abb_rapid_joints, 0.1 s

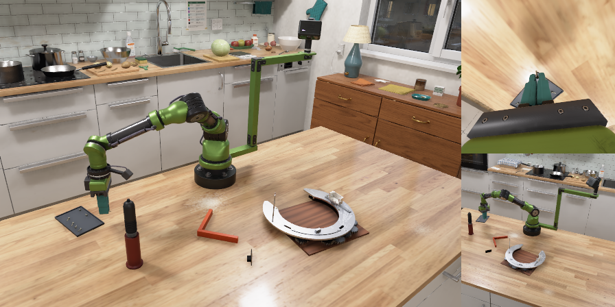R joints 46 55 -60 89 28 79 -19, 48 -474 61, 0 0 -100, 87 -50 0, 6. Camera 1101 -796 747, -71 56 -42, 61 79 3
MoveAbsJ [46.5,54.6,-59.9,88.7,28.2,78.6,-19.4], vmax, fine, tool0;
g_MoveTo 6.1;

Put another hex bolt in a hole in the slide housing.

MoveAbsJ [41.8,50.7,-59.4,93.9,27.0,75.4,-28.5], vmax, fine, tool0;
g_MoveTo 0.1;
